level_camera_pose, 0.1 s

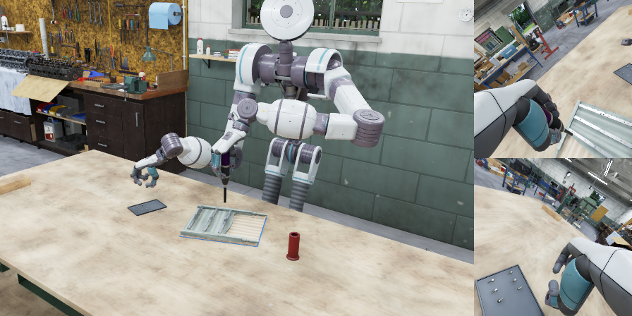R -405 773 1791, -10 99 3, -94 -10 34, 7, tips 24 39 134, 26 78 136, 9 54 93. L -33 589 1521, 6 100 2, 72 -5 69, 24, tips 20 -31 152, 34 -74 155, 8 -75 154. Base. Camera 1608, 1 33 94, 100 -3 0
R399693698490599503406490534007t500500500i500500500m500500500 L492647630506600502572495569024t500500500i500500500m500500500 B500500500

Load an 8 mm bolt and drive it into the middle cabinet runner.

L492647630506600502572495569008t503467489i497522492m499519490 B499470500
